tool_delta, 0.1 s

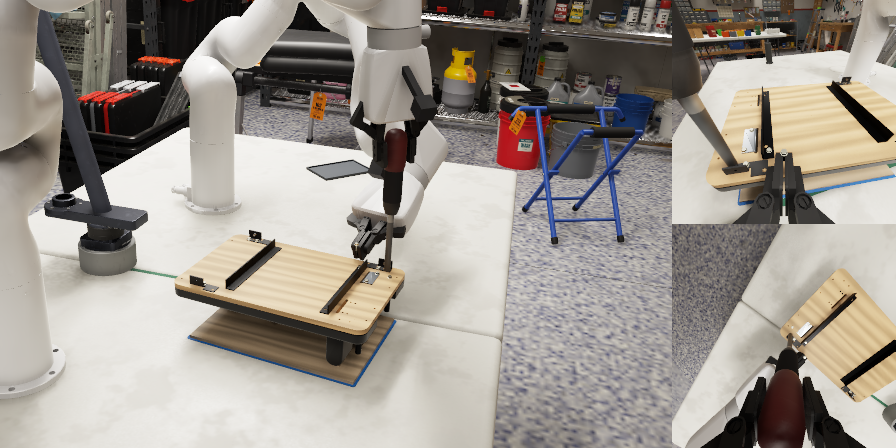R 104 313 997, 9 100 1, -93 9 -35, 37. L 72 493 1040, -46 40 -80, -86 2 51, 2. Camera 610, 2 40 91, 100 -5 0

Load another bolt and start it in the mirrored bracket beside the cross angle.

R500500499499499501463 L492504504499498498498
